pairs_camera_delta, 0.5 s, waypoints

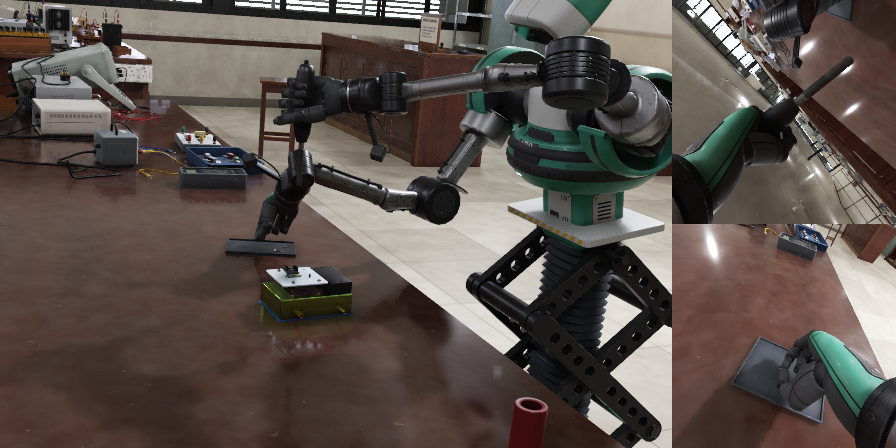R -169 39 1827, -40 90 16, -8 -21 97, 0, tips 18 40 106, 19 54 107, 7 44 67, -10 41 60, -21 40 54. L -117 -202 1512, -96 11 -27, 28 13 -95, 0, tips 35 -64 103, 20 -39 66, 6 -38 66, -10 -34 62, -22 -32 59. Base. Camera 540, 8 -96 -26

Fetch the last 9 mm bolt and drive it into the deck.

R: position x=+10 y=-31 z=-7 grip=+1 thumb thumb_x=+0 thumb_y=+1 thumb_z=+0 index index_x=+0 index_y=-1 index_z=-1 middle middle_x=+0 middle_y=+0 middle_z=+0 ring ring_x=+1 ring_y=+0 ring_z=+1 little little_x=+0 little_y=+0 little_z=+0 | L: position x=-16 y=-20 z=+39 rotation rx=-0.1 ry=+0.1 rz=-0.3 thumb thumb_x=+0 thumb_y=+0 thumb_z=-1 index index_x=+0 index_y=-6 index_z=-8 middle middle_x=+0 middle_y=-7 middle_z=-7 ring ring_x=-1 ring_y=-8 ring_z=-7 little little_x=-1 little_y=-9 little_z=-11 | base forward=+0 left=+0 turn_left=+0.0
